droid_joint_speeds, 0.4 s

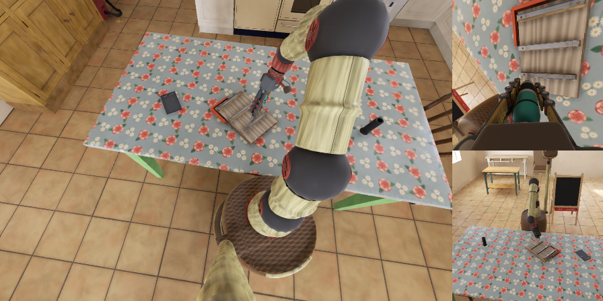R joints 26 13 30 92 17 64 -59, 493 -141 919, -14 35 -92, 37 -85 -38, 34. Torso joints 155. Base. Camera 33 170 1623, 38 -13 -91, -31 -95 0

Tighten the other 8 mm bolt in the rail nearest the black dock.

[0.09, 0.17, -0.03, -0.14, 0.08, 0.20, -0.12, 0.99, 0.000, 0.000, 0.000, 0.000]
